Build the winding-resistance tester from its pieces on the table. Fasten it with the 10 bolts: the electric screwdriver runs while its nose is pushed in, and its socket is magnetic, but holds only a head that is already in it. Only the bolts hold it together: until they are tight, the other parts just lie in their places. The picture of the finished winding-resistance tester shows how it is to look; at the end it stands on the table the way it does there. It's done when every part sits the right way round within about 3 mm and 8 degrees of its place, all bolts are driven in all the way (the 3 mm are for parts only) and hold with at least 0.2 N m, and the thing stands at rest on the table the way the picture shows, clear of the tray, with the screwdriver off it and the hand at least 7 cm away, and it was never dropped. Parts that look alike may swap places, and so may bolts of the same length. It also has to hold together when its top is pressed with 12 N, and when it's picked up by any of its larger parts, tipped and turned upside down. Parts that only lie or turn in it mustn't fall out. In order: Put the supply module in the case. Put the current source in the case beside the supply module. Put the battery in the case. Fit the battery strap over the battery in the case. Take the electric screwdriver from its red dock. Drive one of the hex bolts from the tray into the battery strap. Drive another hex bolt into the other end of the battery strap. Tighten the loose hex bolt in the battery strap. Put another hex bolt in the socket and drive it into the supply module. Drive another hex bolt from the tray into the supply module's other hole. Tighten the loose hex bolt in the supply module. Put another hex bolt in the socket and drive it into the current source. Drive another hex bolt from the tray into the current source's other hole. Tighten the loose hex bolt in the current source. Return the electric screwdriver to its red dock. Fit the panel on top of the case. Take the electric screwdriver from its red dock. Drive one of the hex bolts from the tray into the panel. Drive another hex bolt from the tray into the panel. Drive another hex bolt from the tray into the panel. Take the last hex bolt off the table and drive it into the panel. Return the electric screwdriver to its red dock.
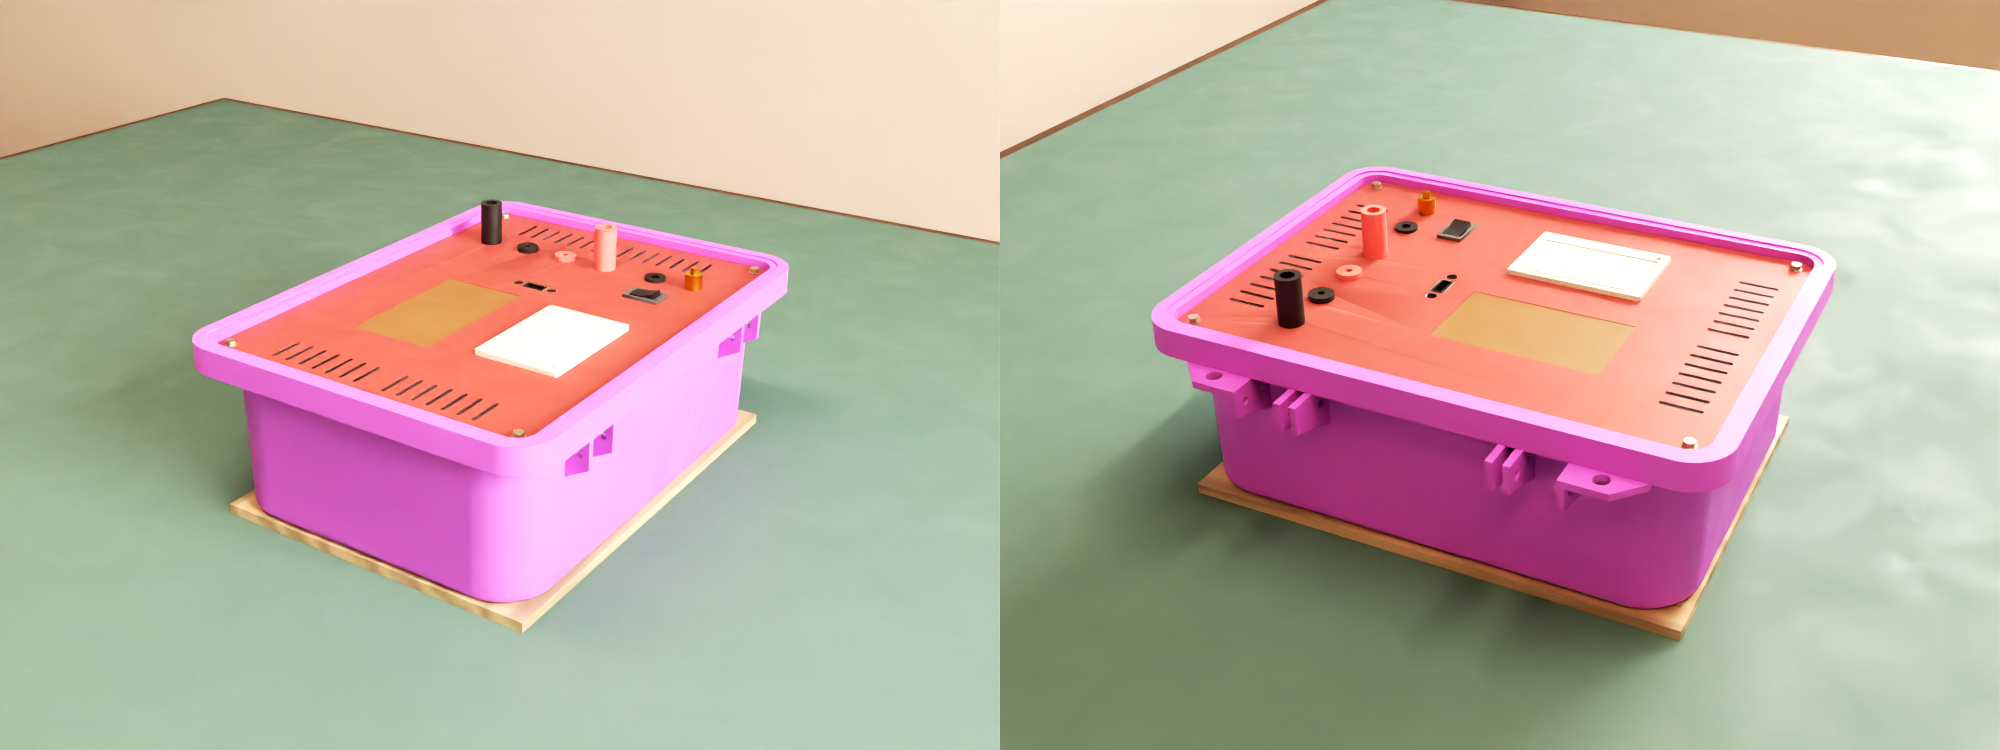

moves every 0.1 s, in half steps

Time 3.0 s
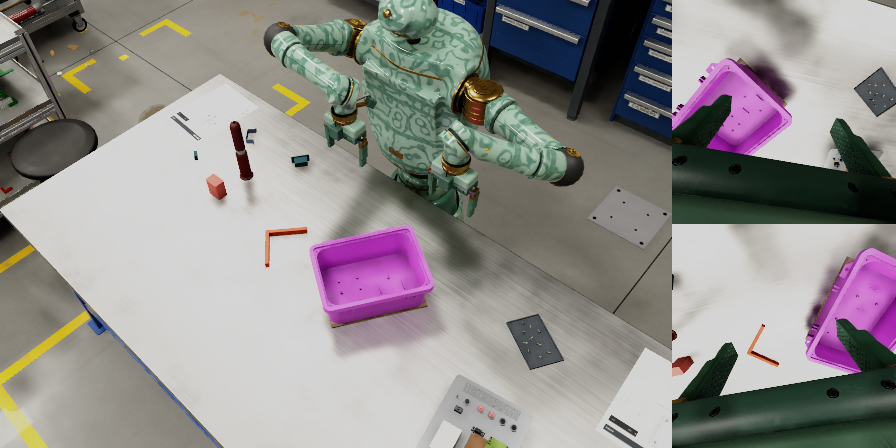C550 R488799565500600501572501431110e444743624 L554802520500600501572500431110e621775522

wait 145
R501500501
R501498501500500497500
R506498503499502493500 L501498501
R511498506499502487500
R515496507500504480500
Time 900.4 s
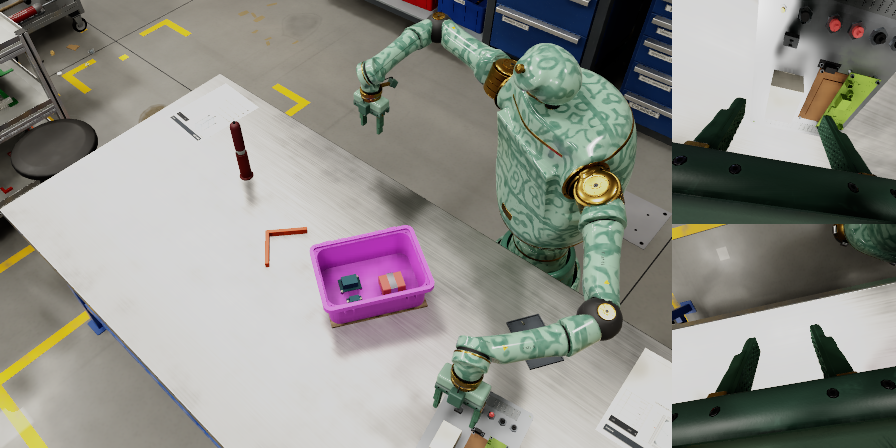C550 R507839637500600501573501432057e562778684 L546850398488598482583500444081e622795427

L496514493
hold
hold
hold
L501500501
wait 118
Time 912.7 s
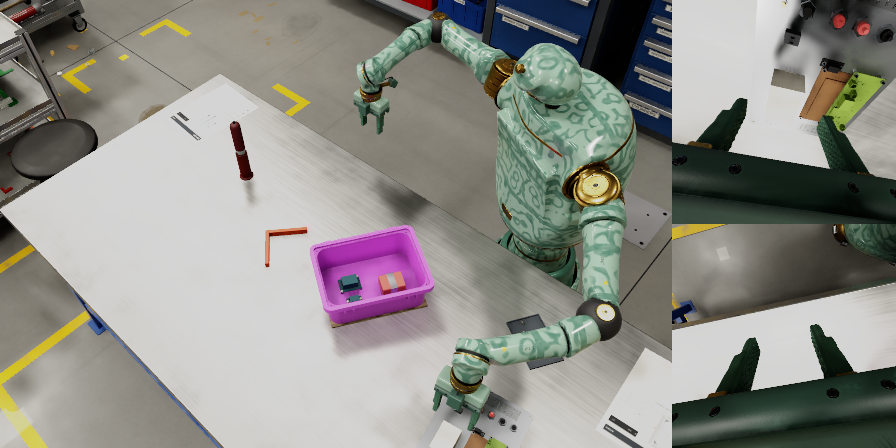C550 R507839637500600501573501432057e562778684 L546851397488597481583500444078e622796427

L500498500500500500497
L500502497
L499510496500500500493
L496520493
L492530489500500500495
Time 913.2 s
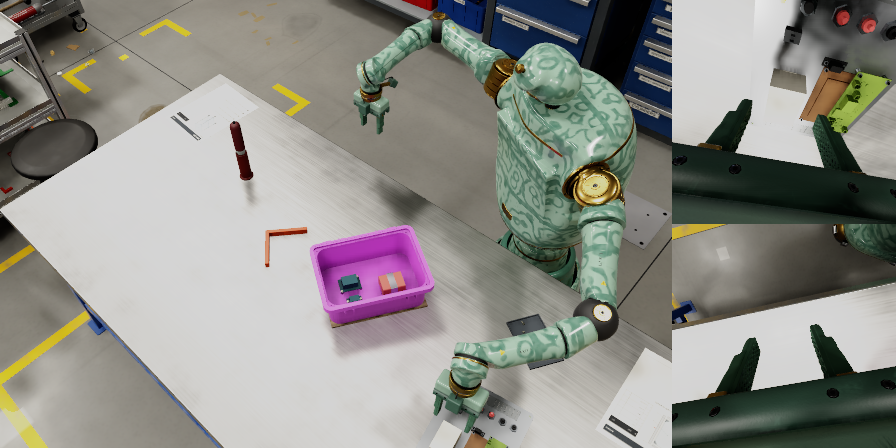C550 R507839637500600501573501432057e562778684 L545855396488598482583500444063e621797428

L490538484
L492544483500500500500
L495544486
L496540490
L497534494
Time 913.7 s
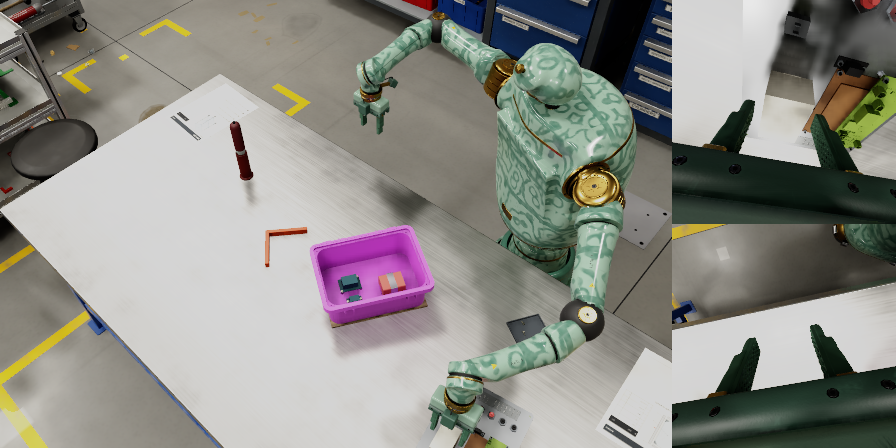C550 R507839637500600501573501432057e562778684 L543865392488598482583500444063e615802430

L497530494500500500503
L499524496
L497516497500500500496
L500510497
L499508499
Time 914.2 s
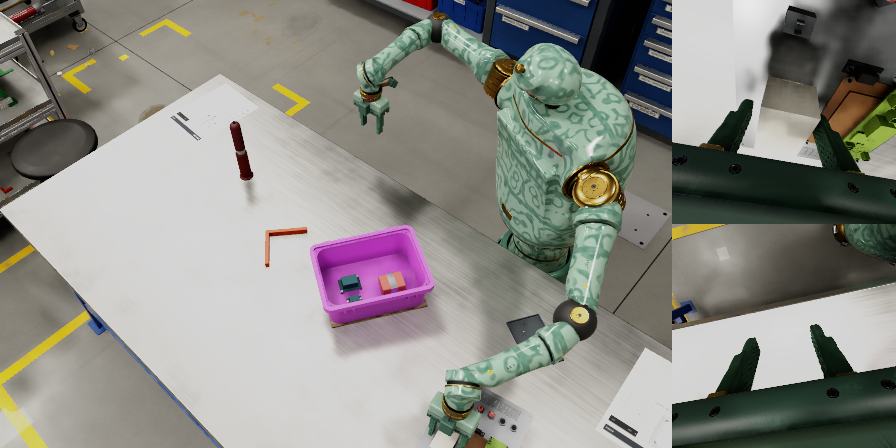C550 R507839637500600501573501432057e562778684 L542871391488598482583500444066e613805432

L499504499499500501506
hold
L503498500500500500500
L501500501500500500475
hold
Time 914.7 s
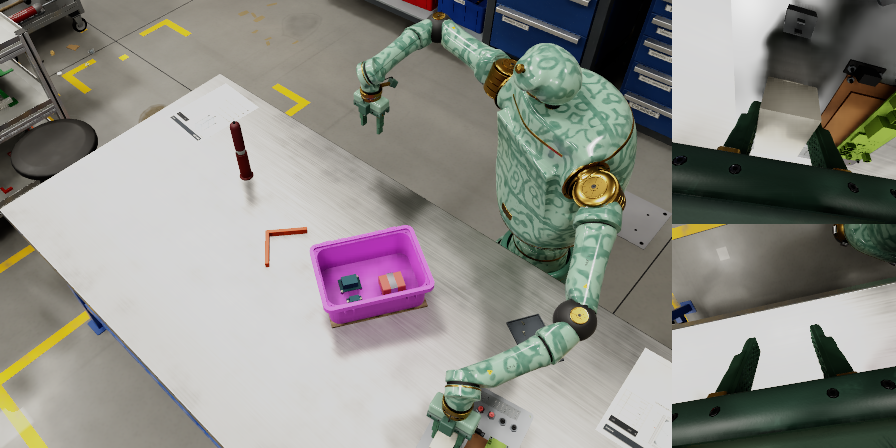C550 R507839637500600501573501432057e562778684 L542872391488598482583500445048e613805432

hold
L500498500
L500496500
L500490500501500499500
L501482501504500499500
R501500501 L503472503507502496500
L506462503509500492500
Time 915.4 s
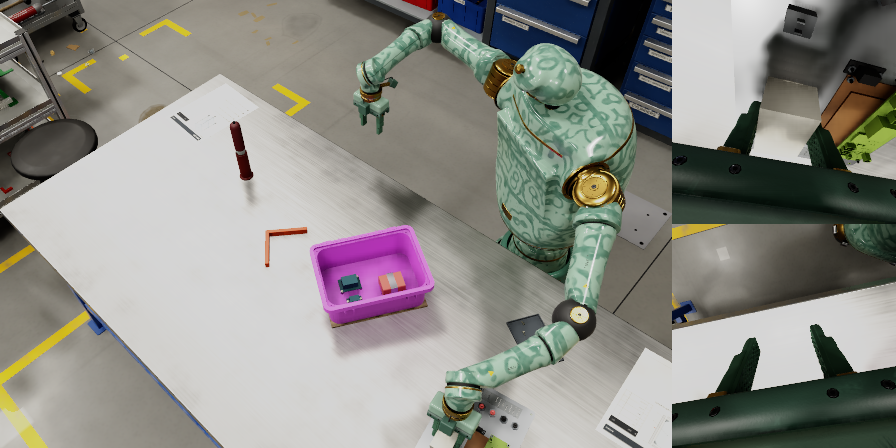C550 R507839637500600501573501432057e562778684 L542869391490598486583501444048e612804432

L504458504513500490500
L503458506514500489500
L504460504514500489500
L503466503511500492500
L503474503507500493500
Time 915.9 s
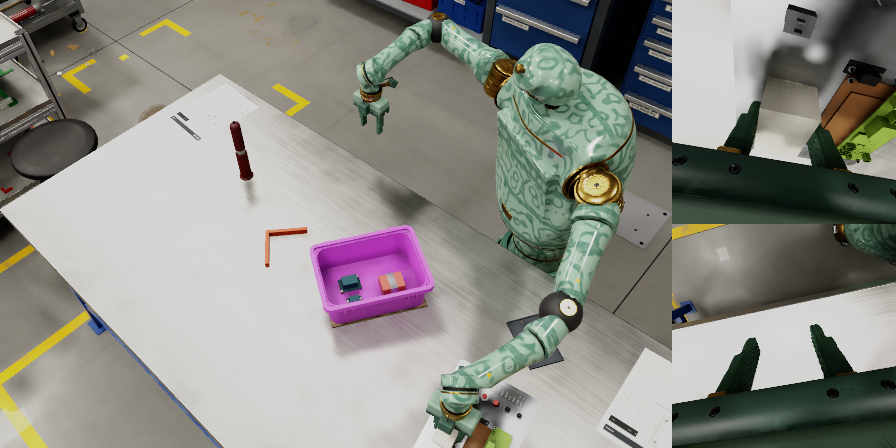C550 R507839637500600502573501432057e562778684 L543860392498600499583501445048e604799434

L503480503506500494500
L503486503
hold
L503496500500500497500
hold
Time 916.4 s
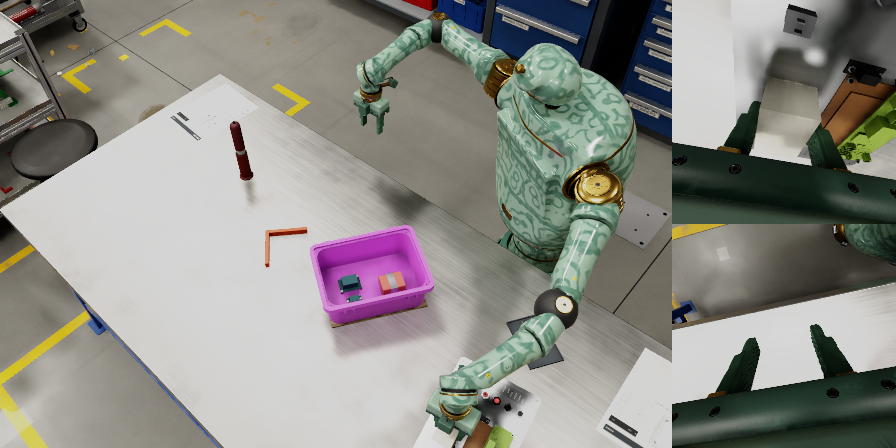C550 R507839637500600502573501432057e562778684 L543858392500600501583501444048e602798435

hold
hold
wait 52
L501492501
L501490504
L498486507
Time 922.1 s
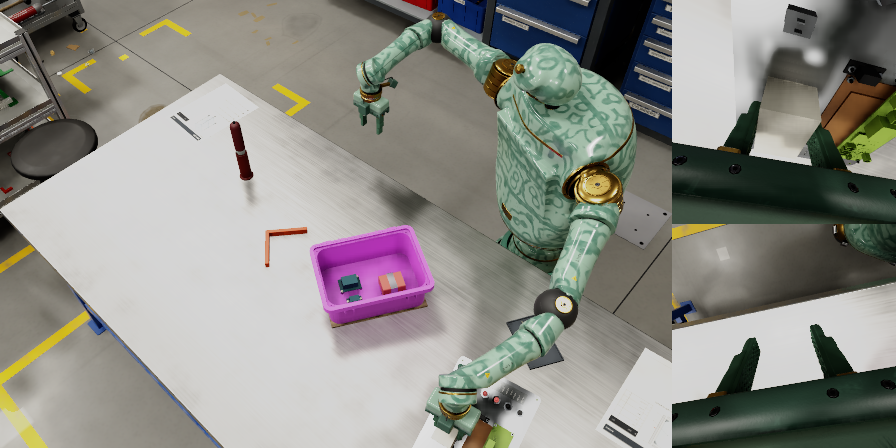C550 R507839637500600501573501432057e562778684 L543858393500600501583501445048e601798435

L497478511
L497468517
L495460524
L495454530499502499500
L494448534
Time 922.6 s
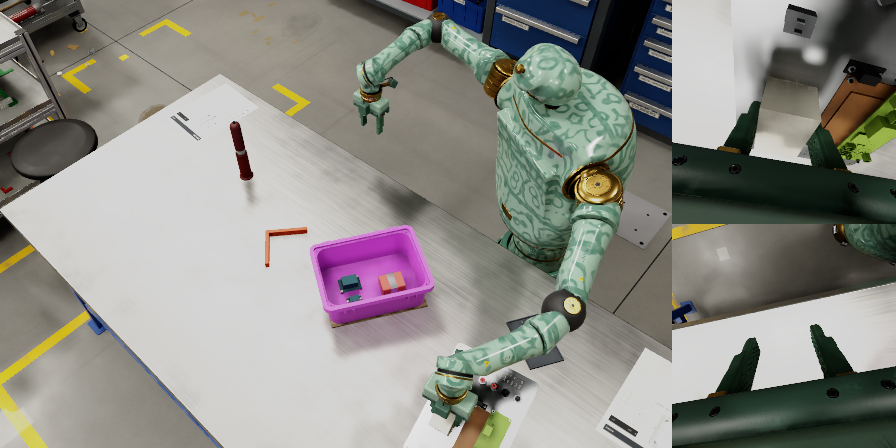C550 R507839637500600501573501432057e562778684 L541849398500600500583500444048e605796433

L491444537
L489442538
L489442541
L491442542501500499500
L491442542
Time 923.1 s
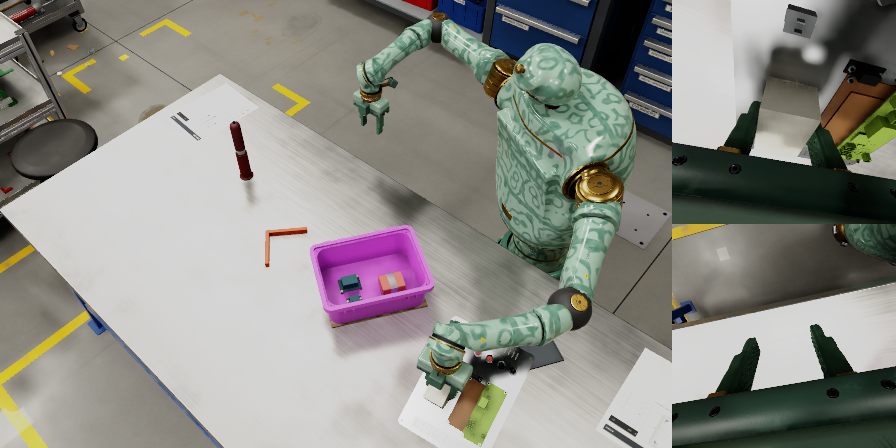C550 R507839637500600502573501432057e562778684 L538835409500600500583500445048e606791431

L491442542
L491442542
L489444544
L488446545
L487448546
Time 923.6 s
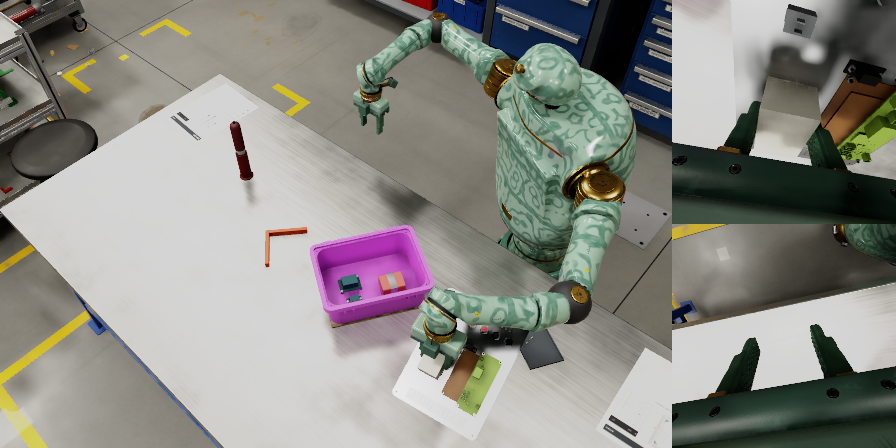C550 R507839637500600502573501432057e562778684 L535821420500600500583500445048e605785432

L488450548
L488450548
L486452549503500500500
L485454554504498501500
L485456554507496502500
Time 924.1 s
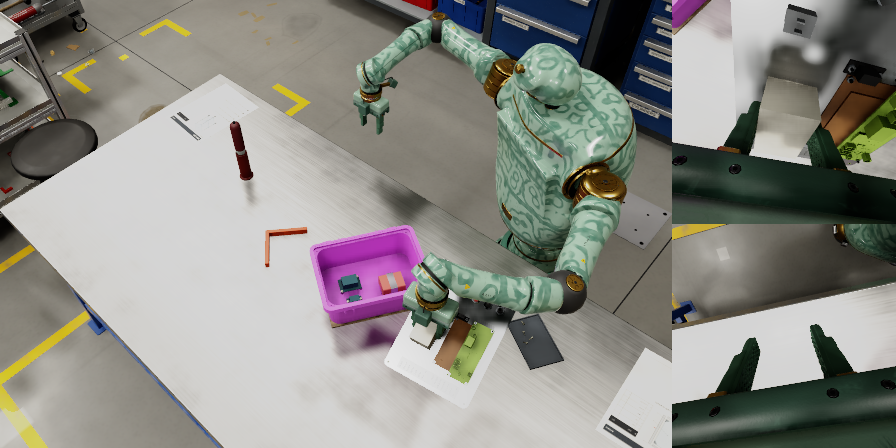C550 R507839637500600502573501432057e562778684 L531810434499600503584502446048e601778433

L484456555513492504500
L481456558517490506500
L482458559518490507500
L486460561522488509500
L486460563527486508500
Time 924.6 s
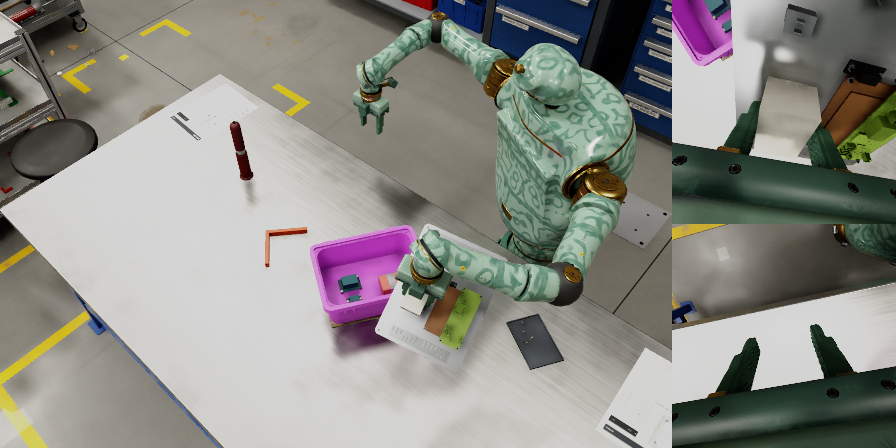C550 R507839637500600501573501432057e562778684 L526800449491598520589517457048e599773435

L485462565527484508500
L482468568530486508500
L482472570530486508500e496516501
L483474569531486506500
L483474566530486505500
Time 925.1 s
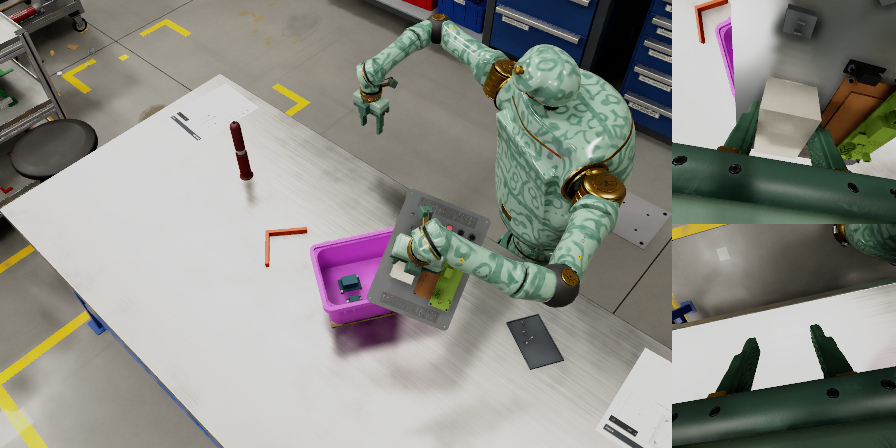C550 R507839637500600502573501432057e562779684 L521793468479588543592533477048e597775436

L483476566531488503500
L483482566532488505500
L482488568534488503500
L482492568532488502500
L483494569533488499500
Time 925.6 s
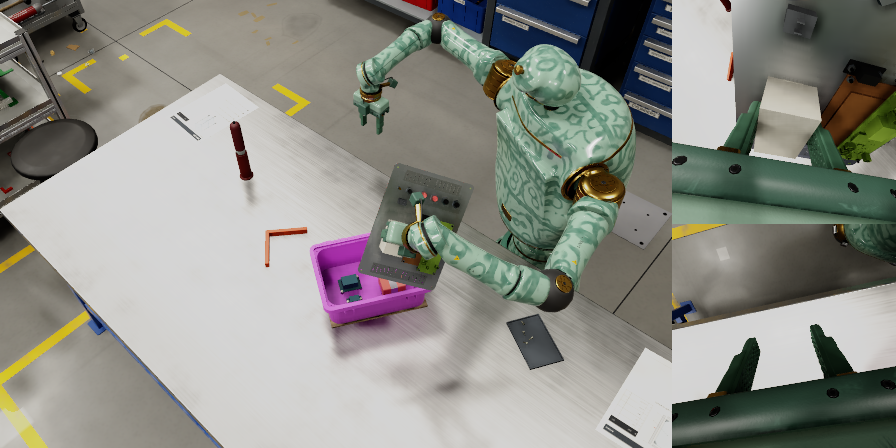C550 R507839637500600501573501432057e562779684 L515790486470571563592540499048e596781436

L483496569534488501500
L485500568535488499500
L485504565534490498500
L483506563534492498500
L483510563535490496500
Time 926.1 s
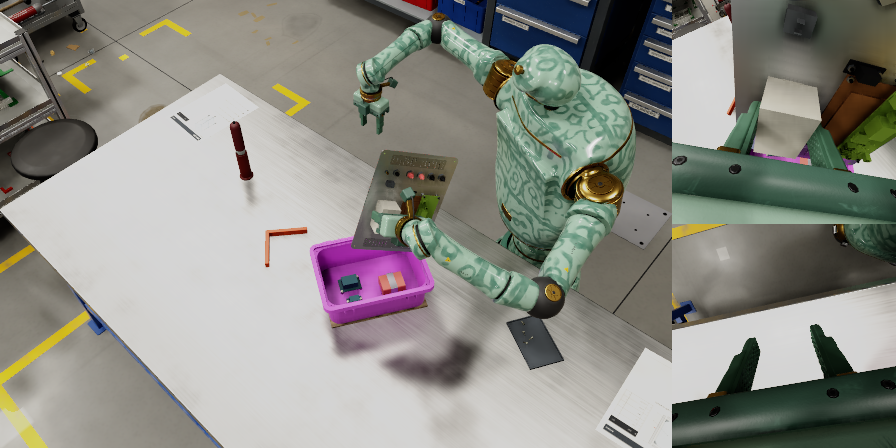C550 R507839637500600501573501432057e562779684 L510792504463549579591535520048e593790438

L485514562535490496500
L488516562537492495500
L488518559535492494500
L485520556535492494500
L486522555537494492500
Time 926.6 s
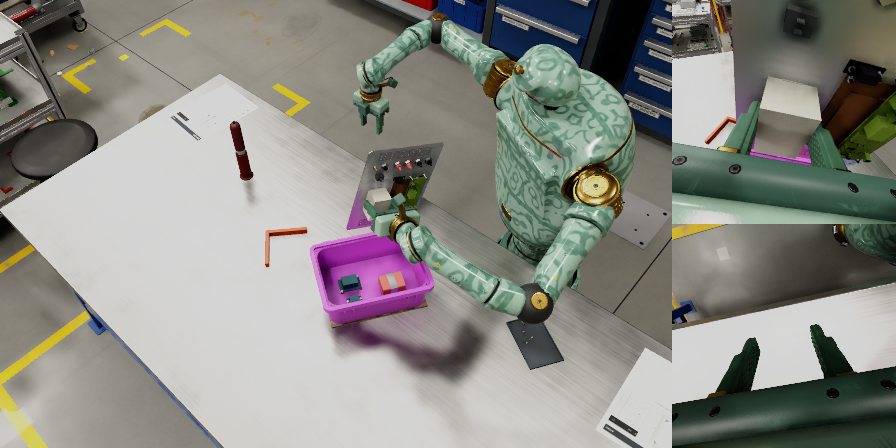C550 R507839637500600501573501432057e562779684 L506798520459524588590521537048e591804443

L486526552536494491500
L489526547533494491500
L491524542528494492500
L494520534524496493500e502550537
L495516527520498495500
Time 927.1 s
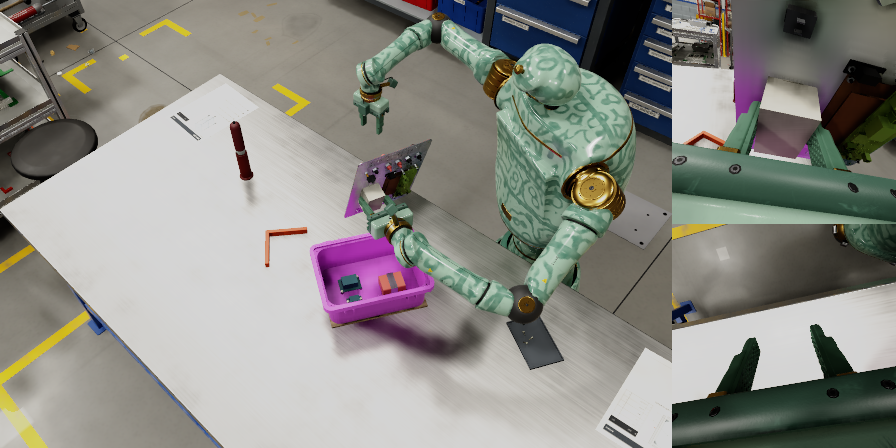C550 R507839637500600501573501432057e562779684 L502804531456504589590504544048e590818452

L498510518514498495500
L500504511510498496500
L500500506
hold
L503496500503500500500
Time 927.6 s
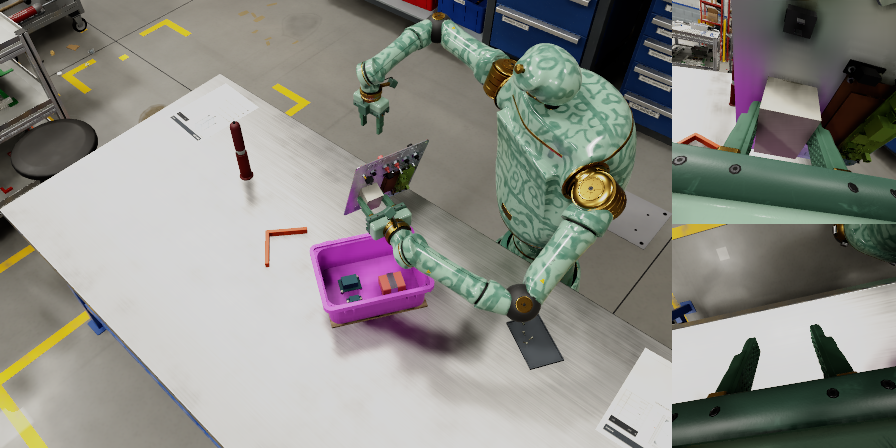C550 R507839637500600501573501432057e562779684 L502806533455501589589500545048e591822455

hold
hold
hold
L501496501
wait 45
R503500500 L503498500
Re499490499 Le504494507
Re499480496
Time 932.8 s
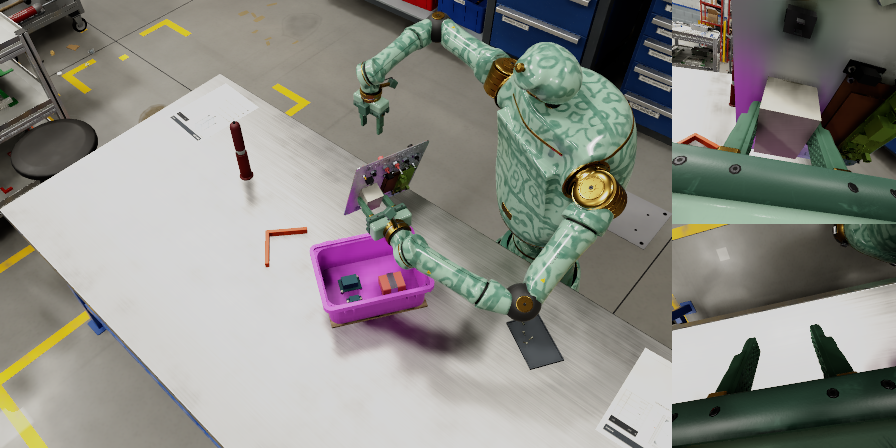C550 R507839637500600502573501432057e562778684 L502806533455500589589500545048e591822456

R500500500e499472496 L501496501e510484516
Re497472494 Le511484517
Re499470496 Le511482520
R503498500e499468496 Le511478520
Re499468496 L503496500e511480517
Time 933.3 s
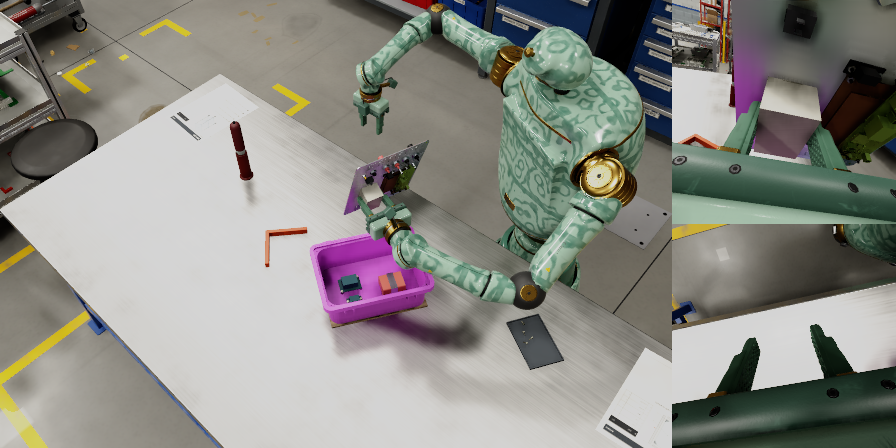C550 R507839637500600502573501432057e561770683 L502806533455500589589500545048e594817461

Re497472494 Le510480516
R501496501 Le508484514
L503494500
hold
hold
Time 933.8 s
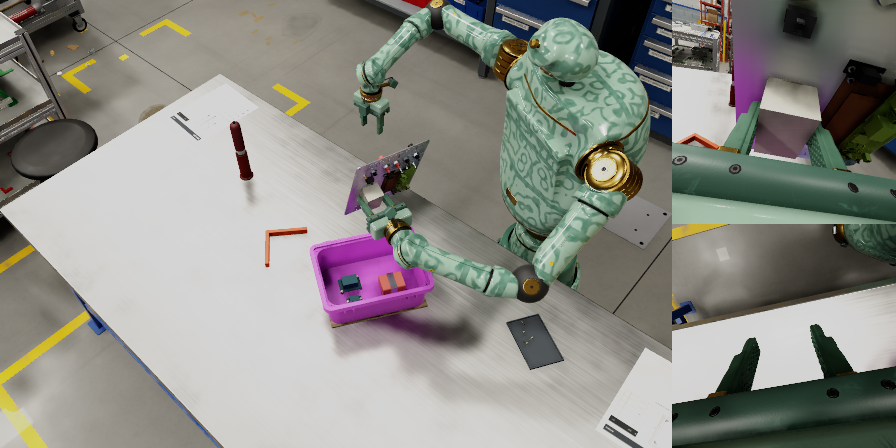C550 R507839637500600501573501432057e561765682 L502806533455500589589500545048e595814463

L500494500
hold
hold
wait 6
B500500501
B500498506
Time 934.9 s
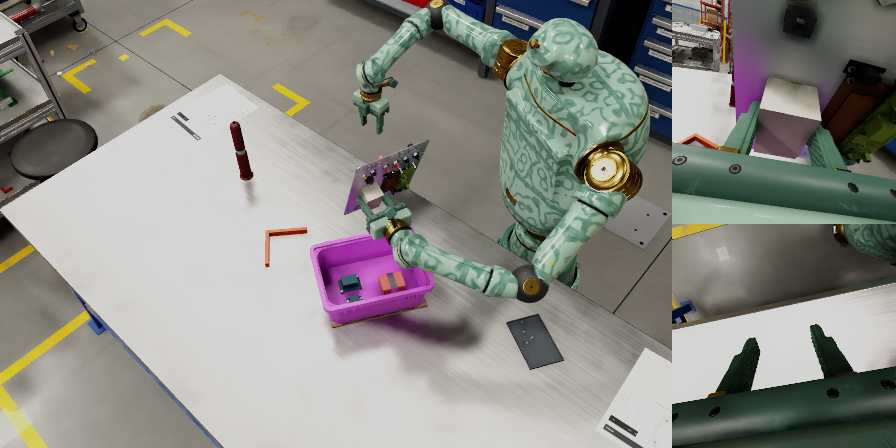C550 R507839637500600501573501432057e561765682 L502806533454500589589500546048e595814463

B500494515
B501489525
B502485534
R500500500 B502482543
B502479552
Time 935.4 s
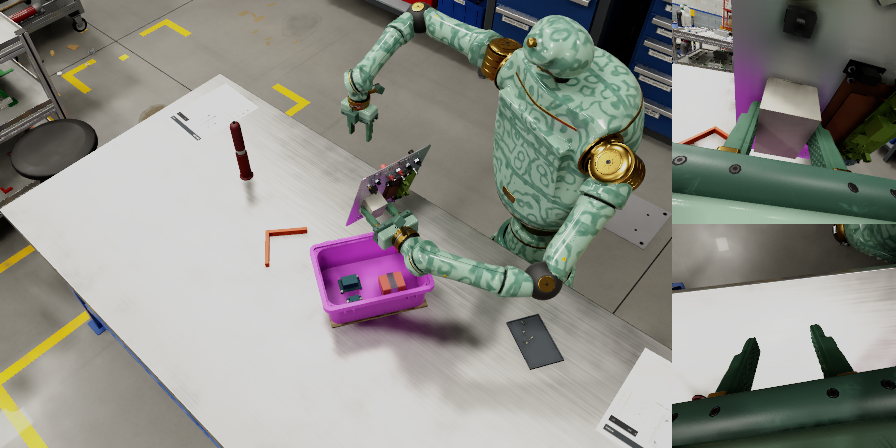C550 R497839629500600501580501440057e546765679 L503806525445500584584500555048e604814465

B503476560
B504473566
B504470572
B504468576
B504468579
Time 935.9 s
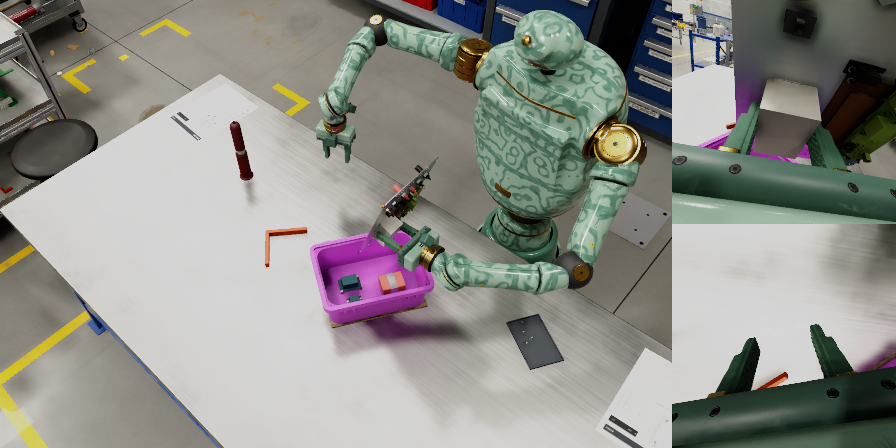C550 R478839601500600501594501465057e514765664 L512806503424500565565500576048e623814472

B505468580
B505467581
B505467580
B504468576
B504470573
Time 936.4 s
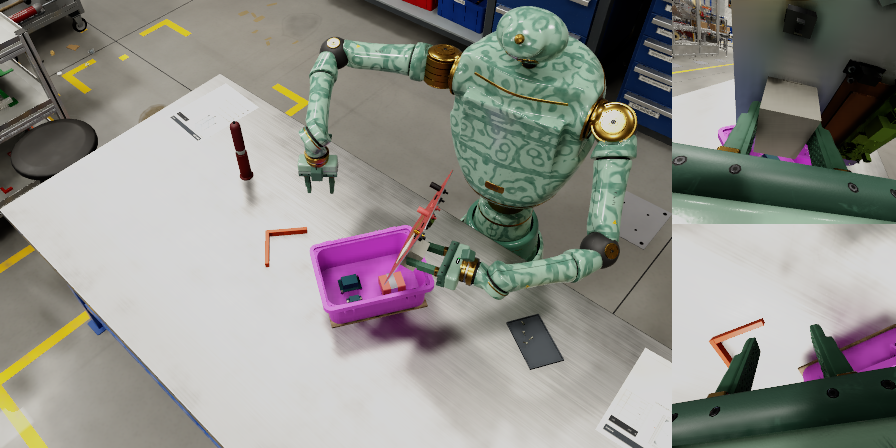C550 R466839567499600501600501494057e481765638 L528806483408500540540500592048e643814487

B504472568
B503474563
B502477555
B502481547
B502484538
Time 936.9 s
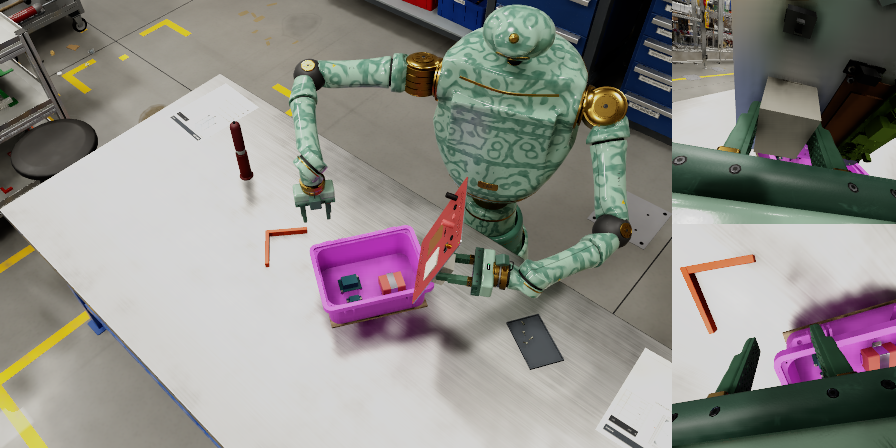C550 R464839543499600501599501514057e463765612 L541806473402500521521500598048e655814501

B501488529
B501492519
B501496509
hold
hold
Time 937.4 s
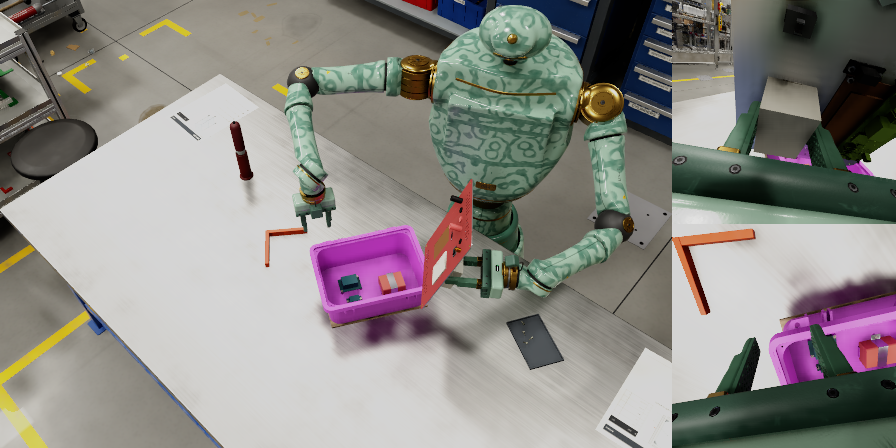C550 R464839535499600501598501520057e459765604 L546806470401500515515500599048e657814506

hold
hold
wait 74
R501498501
R507492496500500497500
R514484492499502493503
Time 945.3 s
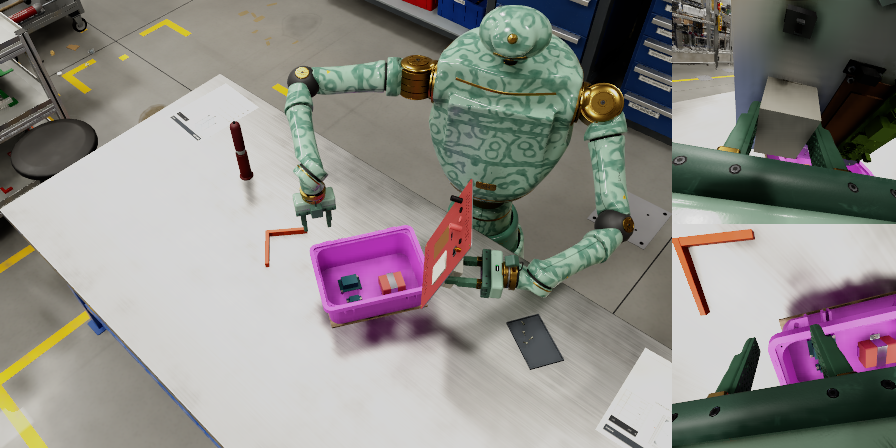C550 R465839535500600501598500520057e459765604 L546806470401500515515500599048e657814506

R523476483499504490503
R530468476497504486494
R539456468497506480500
R546444461498506475497
R555436453498508472500
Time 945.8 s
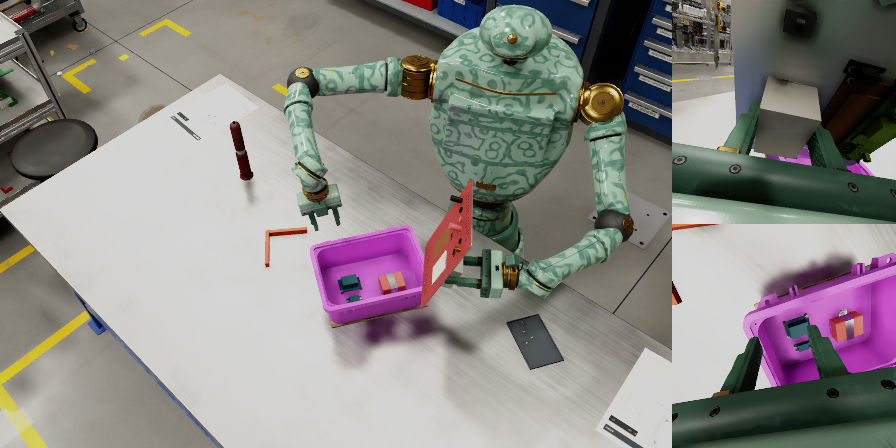C550 R474828527515599499598485515051e460763599 L546806470401500515515500599048e657814506

R562432449498508469497
R562426449498508469500
R557422450498508469497
R553424451499508467500
R549426453498508469497e512478461
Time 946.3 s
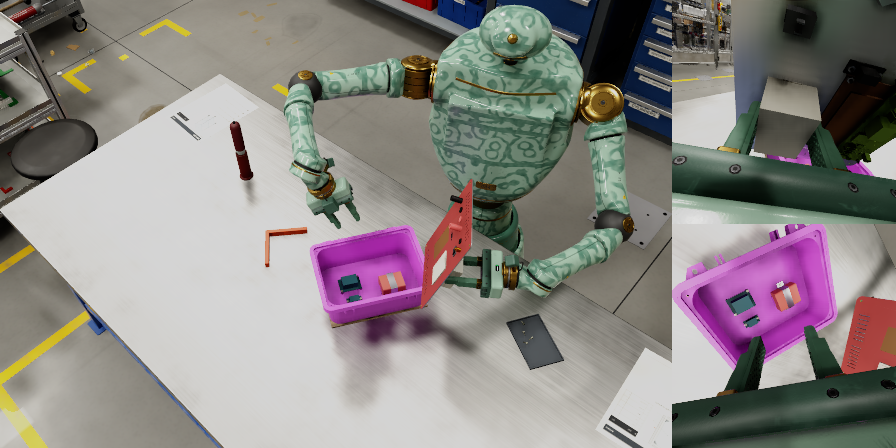C550 R489809513543590495590458509045e462758588 L546806470401500515515500599048e657814506

R546430453499508470500 Le500500500
R547434454499506470497
R549438456500506472500e511534456
R552434456499506473500e512564452
R552438458500506472500e519572445
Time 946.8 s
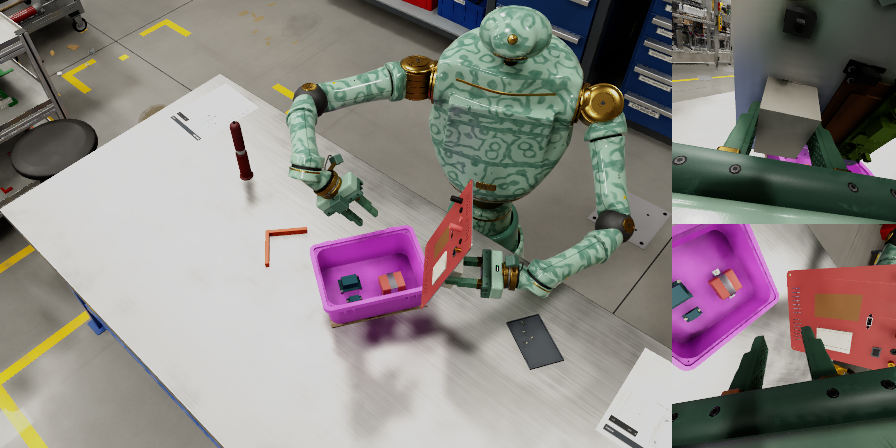C550 R502791500565576492576435504039e465762576 L546806470401500515515500599048e657814505

R556438457502508470496e528560440
R566442453502508470500e534546440
R573446452501506469500e536532443
R579454455502504468500
R581464460503506469500e535532455
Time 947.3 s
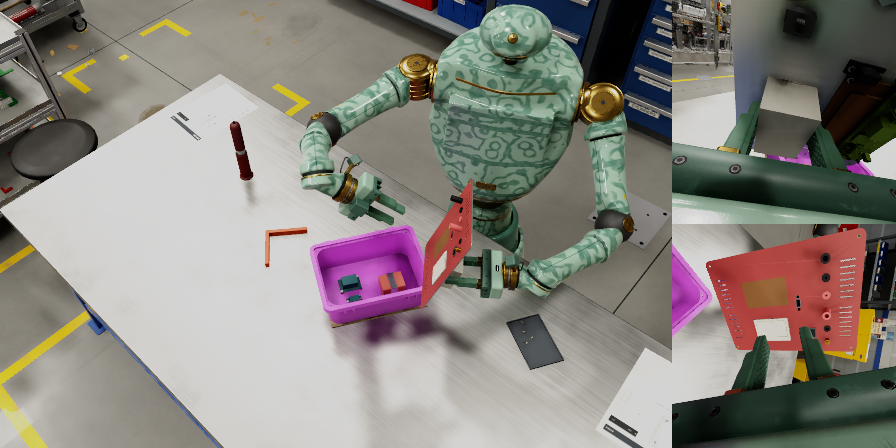C550 R520775487583555489555416498035e474773561 L546806470401500515515500599048e657814506

R580476467502506473500
R573484474500504477500e530540471
R561492483499502482500
R548500489500502486500e523534486
R533502493500502492500
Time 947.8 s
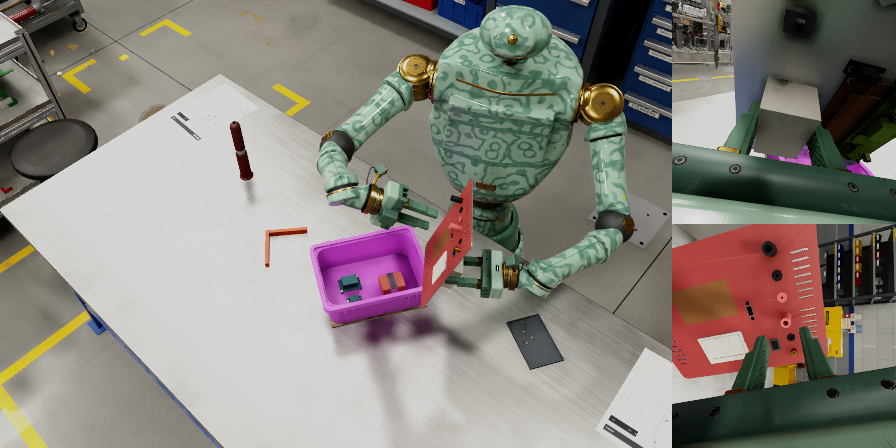C550 R538772480592537488537407495035e482782553 L546806470401500515515500599048e657814505

R520504497500502494500
R510502502
hold
hold
hold
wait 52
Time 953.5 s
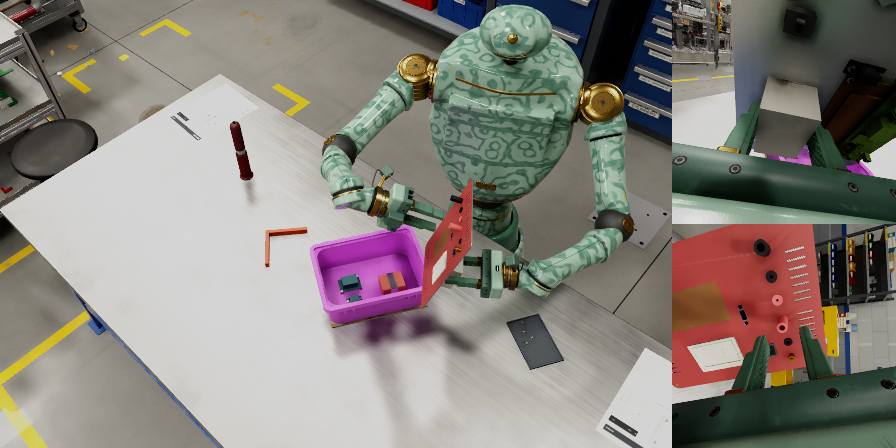C550 R541772480593535487535406495035e483784553 L546806470401500515515500599048e657814506

R503500503500500500503
R507502502
R511504500500500500494
R517506500
R521508499499500499500
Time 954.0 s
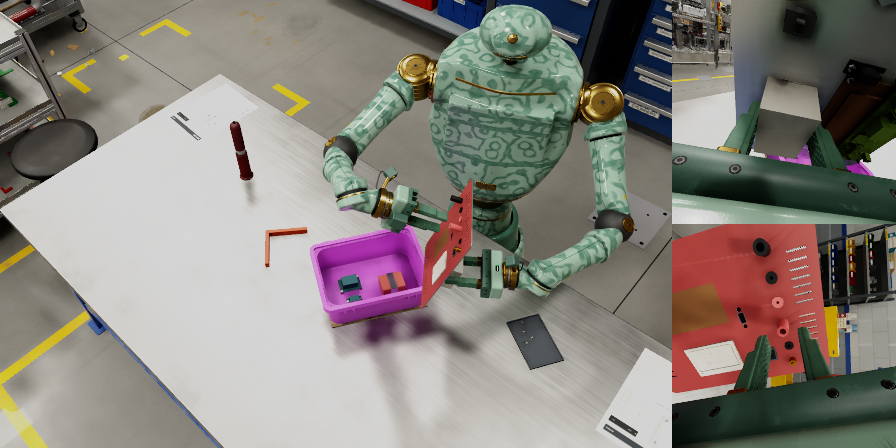C550 R543774479593535487535406495031e484785552 L546806470401500515515500599048e657814506

R525508498
R528508498499500499497
R530508499
R527508499
R521508499
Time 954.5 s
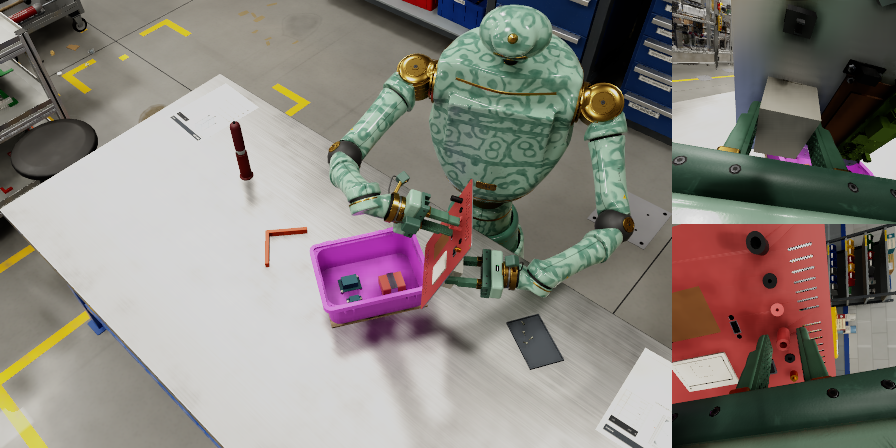C550 R550776478593534487534406496028e486788551 L546806470401500515515500599048e657814506

R518504499
R514502500
R510500502
R504500501
hold
R501498501
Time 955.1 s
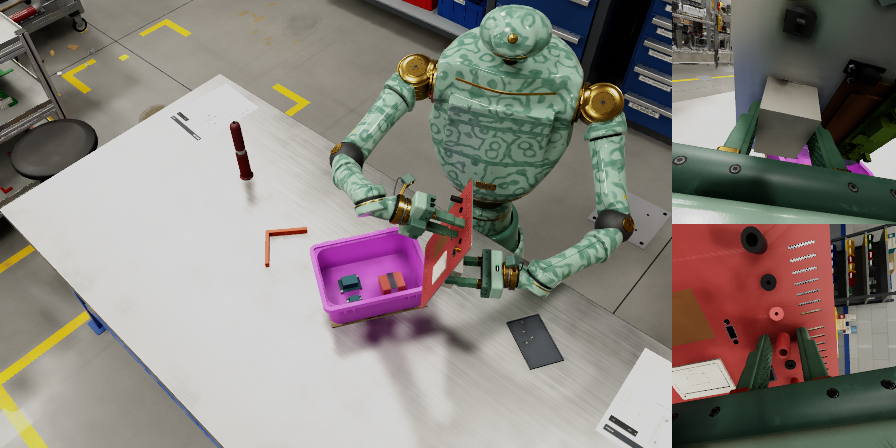C550 R553777478593534487534406496028e488789550 L546806470401500515515500599048e657814506

R503498503500500500478
hold
hold
L500498503
hold
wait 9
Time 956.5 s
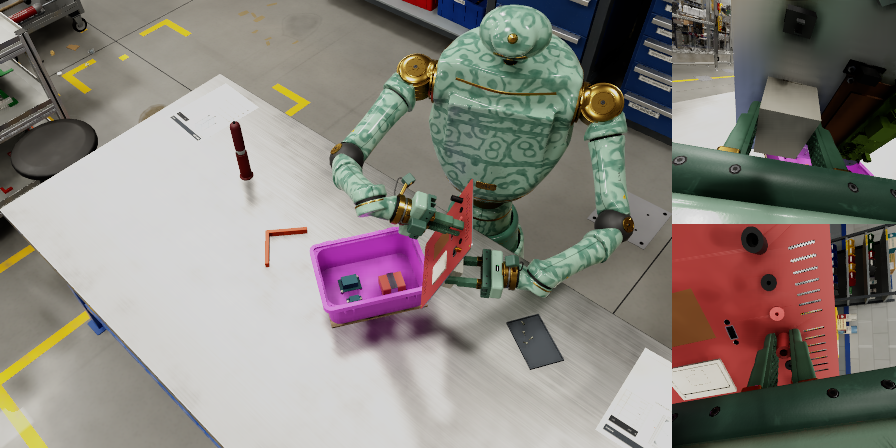C550 R553778478593534487534406495014e488789550 L546806470401500515515500599048e657814506

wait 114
L501498501500500500514
L501498501500500500508
hold
hold
hold
R499494501 L504500501
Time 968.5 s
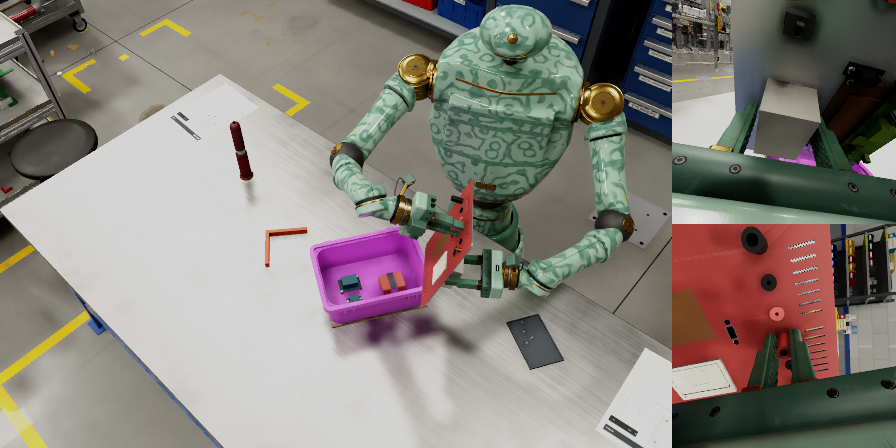C550 R553778478593534487534406495014e488789550 L546806470401500515515500599056e657814506

R497494503 L513500502
R493494504 L525498498499500499500
R487494504 L537498495496500496500
R479498507500498506500 L547502497490502490500
R470504509501498510500 L558508500483502486500
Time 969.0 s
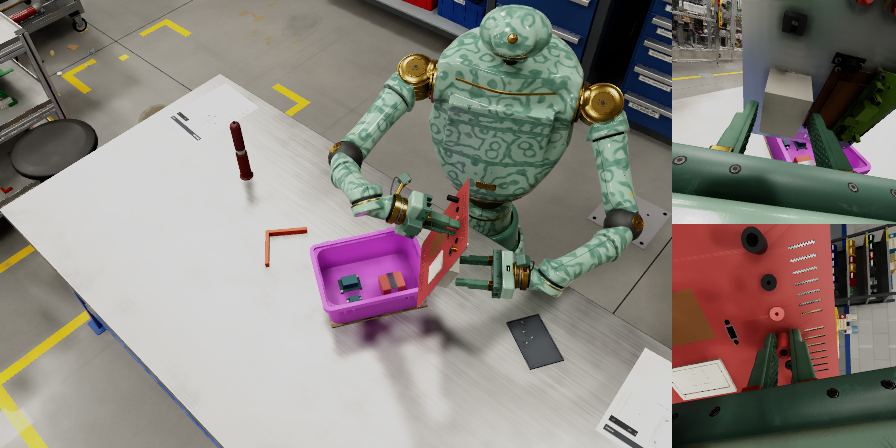C550 R550778479593536488536407495014e486788551 L554806469401504515515503599056e664812505

R464510512501496516500 L568516501475504477500
R459518515503494520500 L576522504468508470500
R456528518502492525500 L579530510460512461500
R454542519501490530500 L576538515453516454500
R454548522501490533500 L572544522449522447500
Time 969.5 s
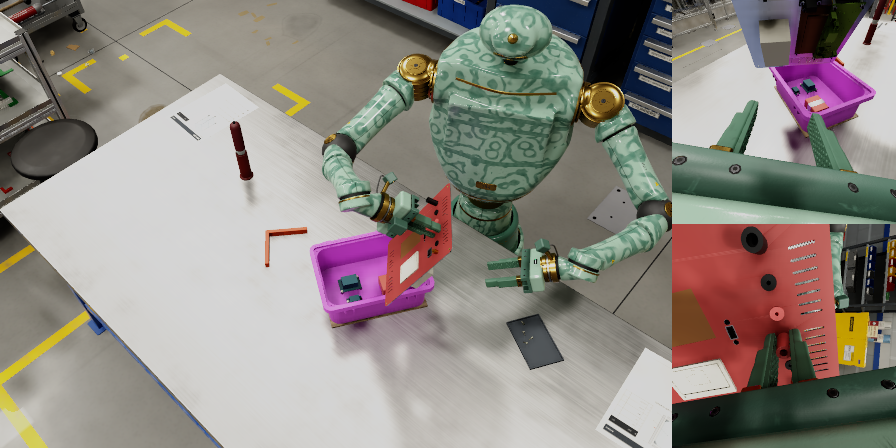C550 R539785482584554494554416496014e483782553 L573813471409539516528528592056e681801504

R456554523502490534500 L570548527450526443500
R457556522501490535500 L570550529453532443500
R461556521501488535500 L570552529456536443500
R464558521499488537500 L572552531460540441500
R463560519499490537500 L574552531464542440500
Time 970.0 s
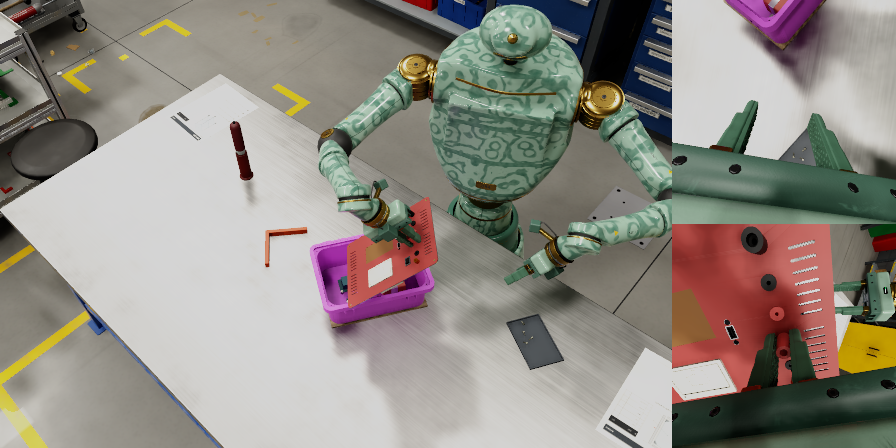C550 R528801488562578502578438502014e480780555 L592827478446584511570537562056e687789501

R463558519498490535500 L570546529470544443500
R464558518498490535500 L565540527477542447500
R464558518497490537500 L555532522484536454500
R464558518497490537500 L545524518488528462500
R467558518497490537500e498520507 L532516513491522470500
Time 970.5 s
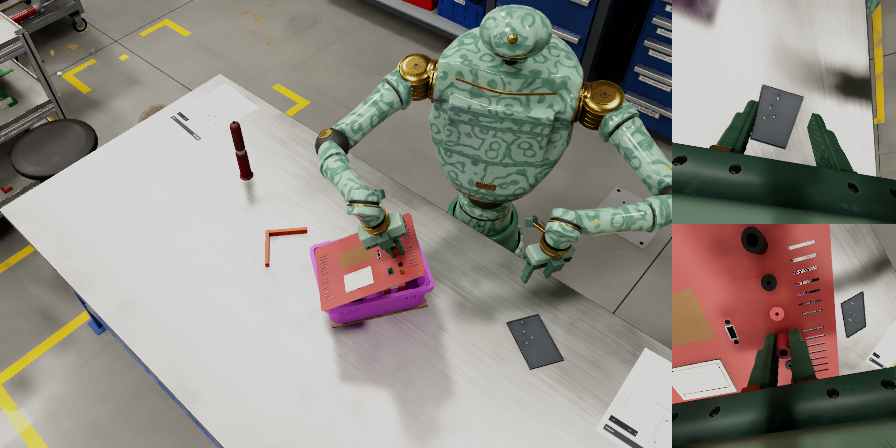C550 R518818492534594504593466512014e478783558 L608837484490599503596509527056e684784498

R470558515495490535500 L522510512495516480500
R473554512495490532500 L513506507497510489500
R477548511495492530500
R483540508495494527500
R486532505497494523500 L501498501
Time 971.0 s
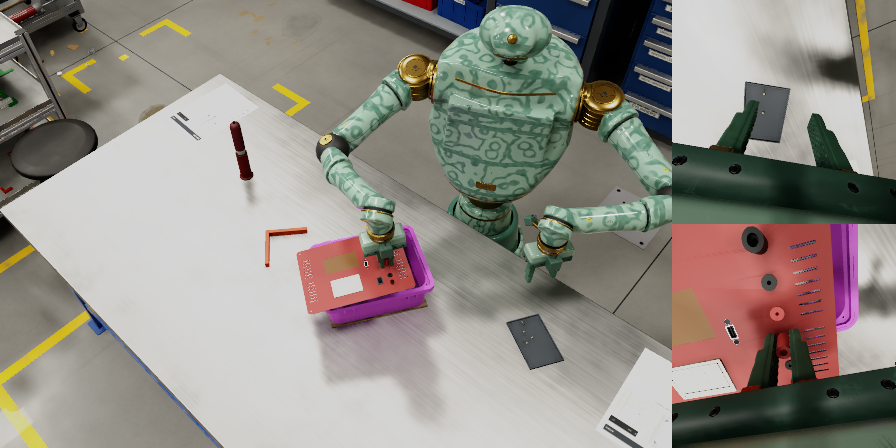C550 R512832495509600502598491520014e478789560 L611839485500600500598500519056e682783497

R490520504497496517500
R494512503497498511500
R496504501
hold
hold
